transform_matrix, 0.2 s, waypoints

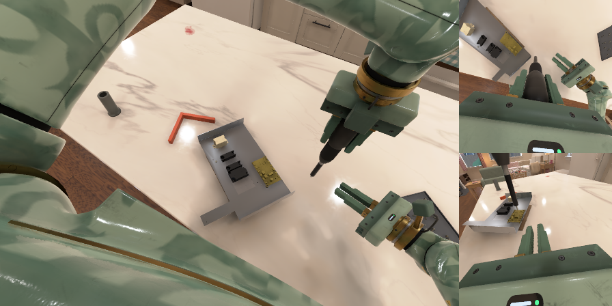R 431 -120 114, 41 87 -26, 91 -39 12, 10. L 423 -39 281, -1 0 -100, -3 -100 0, 35. Base. Head 28 58. Camera 126 32 602, 47 25 -85, 47 -88 0
right matrix: -0.003 0.912 0.409 0.431 0.290 -0.391 0.873 -0.120 0.957 0.121 -0.264 0.114; gripper: 0.010
left matrix: 0.999 -0.033 -0.005 0.423 -0.033 -0.999 0.002 -0.039 -0.005 -0.002 -1.000 0.281; gripper: 0.035
base: 0.000 0.000 0.000
head: 0.490 1.011

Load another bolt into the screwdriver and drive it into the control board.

right matrix: -0.257 0.894 0.367 0.437 0.451 -0.225 0.864 -0.140 0.855 0.388 -0.346 0.113
left matrix: 0.971 -0.239 -0.013 0.409 -0.239 -0.971 0.008 0.007 -0.015 -0.005 -1.000 0.269; gripper: 0.025
head: 0.489 1.011
